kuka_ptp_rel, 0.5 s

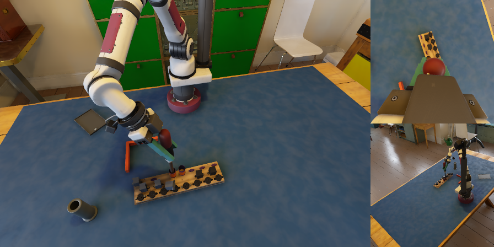R joints 31 28 98 11 75 -139, 394 -101 188, 17 46 -87, 94 -34 0, 30. Camera 654 -95 614, -63 9 -77, 18 98 -3

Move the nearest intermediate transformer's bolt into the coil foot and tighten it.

PTP_REL {A1 -0.05, A2 1.66, A3 1.10, A4 1.77, A5 -2.90, A6 -0.63}
GRIP(0.1)
